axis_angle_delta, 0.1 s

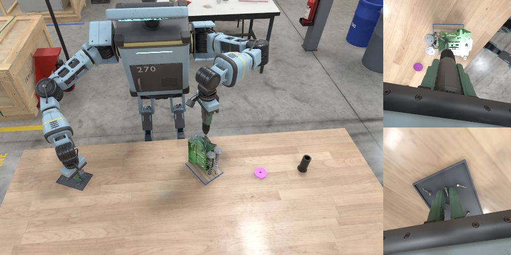R 507 -407 15, 0 0 -100, 82 -57 0, 11. L 496 207 358, 0 1 -100, -94 -34 0, 31. Base. Camera 1338 77 1191, -69 6 -72, 9 100 0

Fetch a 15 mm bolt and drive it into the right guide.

right position: 0.0 0.0 -0.1; rotation: 0.83 -0.26 0.49 0.1; gripper: 0.3
left position: 0.0 0.0 -0.1; gripper: 0.0
